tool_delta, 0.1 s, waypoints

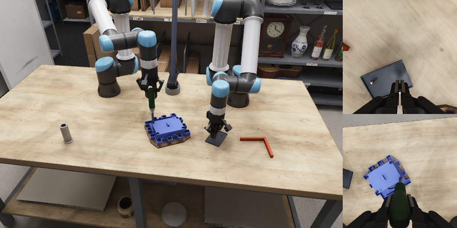R -101 671 1054, 1 100 -2, -98 2 21, 30. L 213 864 973, -1 100 1, -82 0 -57, 3. Camera 917, 0 60 80, 100 0 0

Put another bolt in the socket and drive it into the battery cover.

R500500499500500500480 L499500495500499498497
